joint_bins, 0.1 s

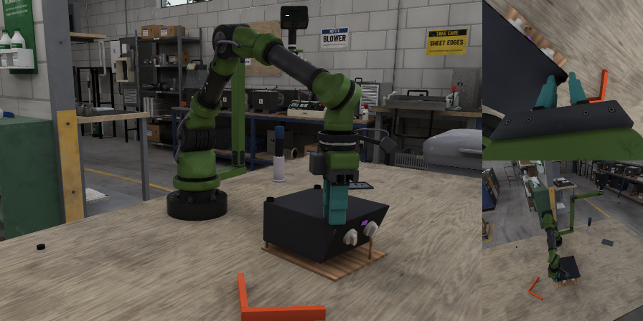R joints 21 36 10 79 -28 77 103, 482 -124 127, 0 0 -100, 71 -71 1, 26. Camera 821 -805 378, -62 76 -20, 77 64 0

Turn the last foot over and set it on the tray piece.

128 125 126 126 126 136 126 85
